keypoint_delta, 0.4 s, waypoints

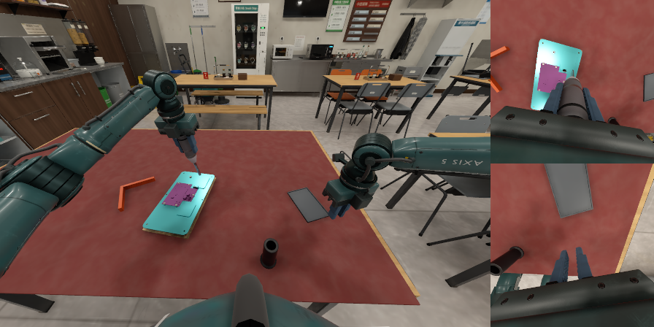R 257 393 278, 1 100 1, 96 -1 27, 16. L -193 302 469, 9 99 13, 98 -7 -16, 35. Base. Camera 525, 0 61 79, 100 0 0

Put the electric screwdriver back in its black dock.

R500500500 L565477456481500506555494509 B500500500
